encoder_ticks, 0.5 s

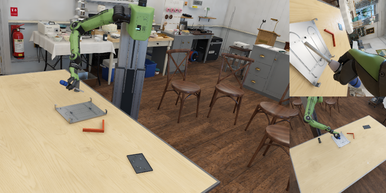R joints -37 59 97 -14 13, 361 -494 920, 30 -51 -81, 86 51 0, 5, tips 15 38 123, 24 58 124, 5 57 123, -10 43 56. Torso joints 871. Base. Camera 2054 -379 1657, -89 23 -40, 18 97 15
1627,2722,3148,1894,2197,5,15,38,123,24,58,124,5,57,123,-10,43,56,871,0,0,2048

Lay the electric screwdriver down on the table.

1611,2726,3117,1810,2415,0,15,59,114,22,47,120,5,47,118,-10,42,56,871,0,0,2048
